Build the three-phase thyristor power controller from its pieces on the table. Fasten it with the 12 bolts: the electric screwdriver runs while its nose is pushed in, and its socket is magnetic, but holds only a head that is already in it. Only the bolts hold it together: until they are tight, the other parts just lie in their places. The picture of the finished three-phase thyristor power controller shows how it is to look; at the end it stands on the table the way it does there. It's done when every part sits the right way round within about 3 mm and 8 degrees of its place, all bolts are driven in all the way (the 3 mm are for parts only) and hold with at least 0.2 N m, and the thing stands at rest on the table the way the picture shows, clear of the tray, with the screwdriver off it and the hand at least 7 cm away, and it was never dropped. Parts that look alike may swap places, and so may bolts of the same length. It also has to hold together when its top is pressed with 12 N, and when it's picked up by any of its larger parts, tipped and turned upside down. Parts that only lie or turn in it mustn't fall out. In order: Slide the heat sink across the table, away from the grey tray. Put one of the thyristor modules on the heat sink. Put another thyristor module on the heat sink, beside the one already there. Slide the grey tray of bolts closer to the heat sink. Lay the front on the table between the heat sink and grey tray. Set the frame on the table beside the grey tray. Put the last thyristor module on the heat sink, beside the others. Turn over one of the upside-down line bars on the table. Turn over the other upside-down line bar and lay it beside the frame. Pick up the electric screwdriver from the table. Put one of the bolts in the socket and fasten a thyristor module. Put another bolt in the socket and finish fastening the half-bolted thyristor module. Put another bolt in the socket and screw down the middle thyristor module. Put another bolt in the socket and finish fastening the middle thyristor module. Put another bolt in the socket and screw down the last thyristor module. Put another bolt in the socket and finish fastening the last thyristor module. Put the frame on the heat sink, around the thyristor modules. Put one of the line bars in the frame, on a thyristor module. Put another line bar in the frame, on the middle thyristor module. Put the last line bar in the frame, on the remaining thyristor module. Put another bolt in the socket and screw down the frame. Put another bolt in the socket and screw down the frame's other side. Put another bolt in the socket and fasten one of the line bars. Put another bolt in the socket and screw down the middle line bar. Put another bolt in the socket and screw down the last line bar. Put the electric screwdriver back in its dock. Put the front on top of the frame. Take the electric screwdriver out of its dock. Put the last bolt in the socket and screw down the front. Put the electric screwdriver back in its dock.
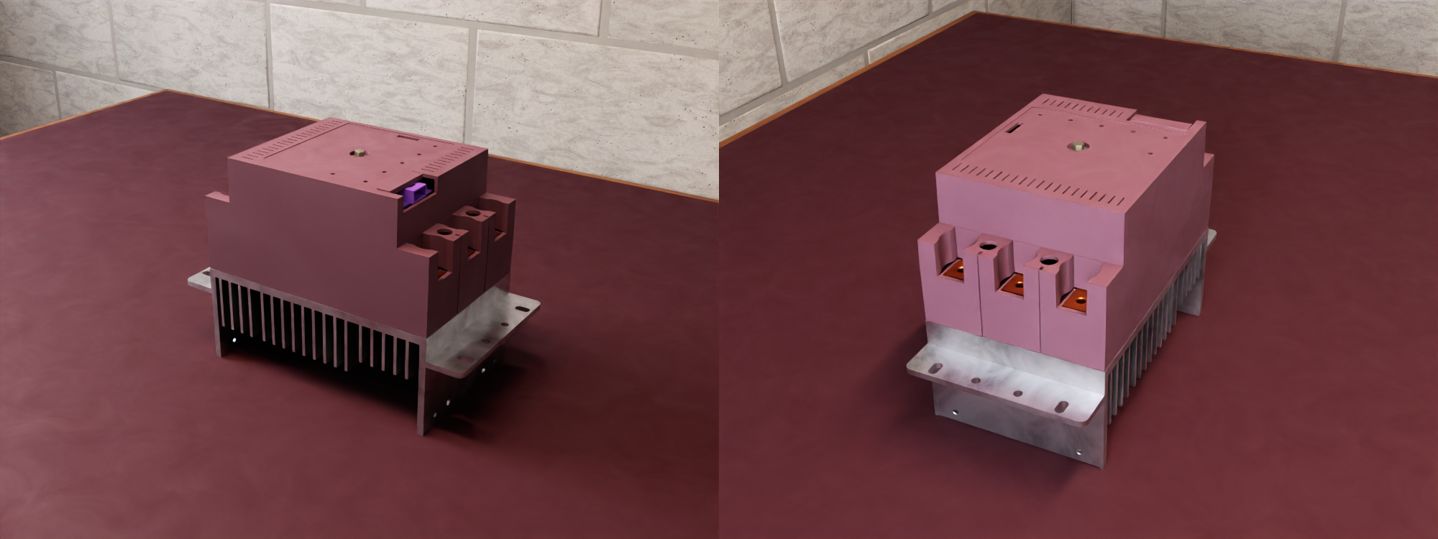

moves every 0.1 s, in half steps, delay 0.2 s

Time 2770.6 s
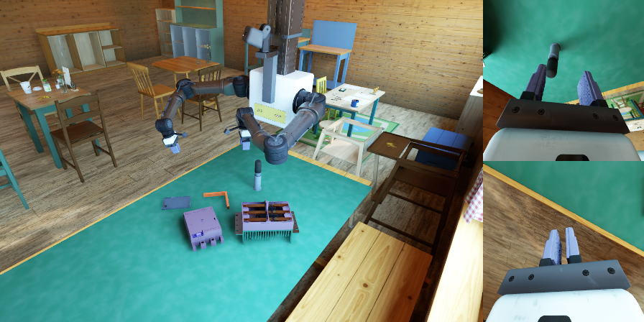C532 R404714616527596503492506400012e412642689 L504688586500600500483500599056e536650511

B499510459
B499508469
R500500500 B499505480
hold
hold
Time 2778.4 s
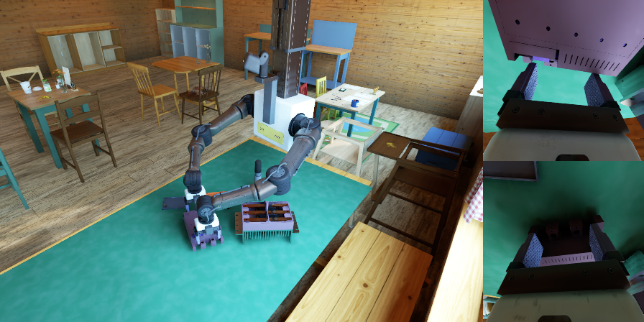C532 R443743524500600500594500535082e445682605 L462743473500600500594500535082e539679495

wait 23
R501510498 L500512500
R501526496 L500528500
R503538497 L500542500
R501540498 L500544500e487516513
R500534500 L498536499
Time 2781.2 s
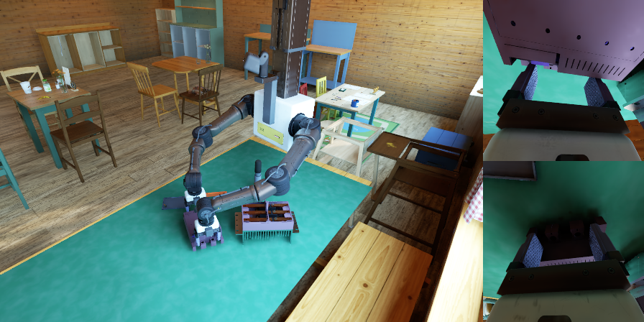C532 R443747523500600500594500535082e446683604 L462747473500600500594500535082e538680496

R498526499 L498526499
R498518499 L500518500
L500508500
hold
hold
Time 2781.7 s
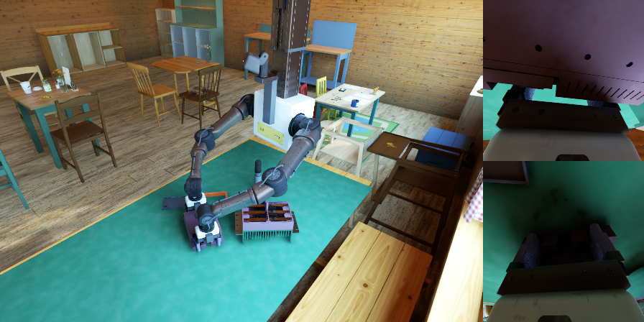C532 R443754523500600500594500535082e449687603 L462754473500600500594500535082e536684499

R500498500500500500460 L498498499500500500460
R500500500500500500460 L500500500500500500460
R500500500500500500460 L500500500500500500460
R500500500500500500460 L500500500500500500460
R500500500500498500460 L500500500500500500460
